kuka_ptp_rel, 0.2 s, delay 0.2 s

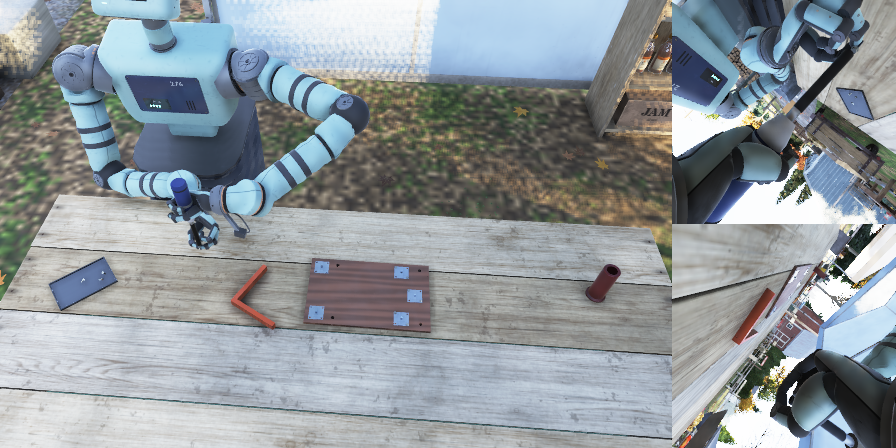R joints 29 2 -58 104 -32 -55 -8, 460 125 876, 98 -11 -15, 13 99 10, 0, tips 14 34 90, 16 43 91, 6 37 58. L joints 83 78 -84 113 2 42 -35, 485 86 1027, 62 -78 -7, 78 62 11, 0, tips 31 -55 85, 16 -30 60, 5 -28 60. Torso joints 203. Base. Camera 1201 517 1905, -63 -5 -77, -7 100 0

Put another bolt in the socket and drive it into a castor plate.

R: PTP_REL {A1 0.02, A2 -0.14, A3 -0.03, A4 0.16, A5 0.18, A6 -0.24, A7 -0.23}
L: PTP_REL {A1 -0.06, A2 0.12, A3 0.04, A4 0.08, A5 0.01, A6 0.06, A7 -0.08}
